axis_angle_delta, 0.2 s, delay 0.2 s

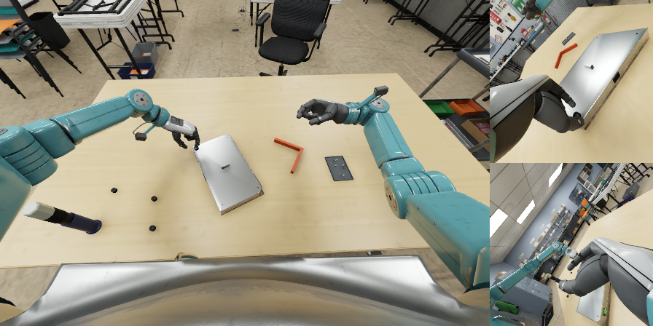R 488 -182 1031, -65 76 11, 74 66 -13, 14, tips 15 26 124, 15 67 126, 6 44 74. L 547 200 845, -1 1 -100, -15 99 1, 14, tips 15 -26 125, 16 -67 126, 7 -44 74. Base. Head -1 58. Camera 131 -2 1367, 53 -1 -85, -2 -100 0

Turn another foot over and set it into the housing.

right position: 0.0 0.0 0.0; thumb: 0.0 -0.1 0.0; index: 0.0 0.0 0.0; middle: 0.0 0.0 0.0
left position: -5.8 3.2 0.1; rotation: 0.10 -0.01 1.00 16.5; gripper: 1.4; thumb: 0.0 0.0 0.0; index: 0.0 0.0 0.0; middle: 0.0 0.0 0.0
base: 0.0 0.0 0.0
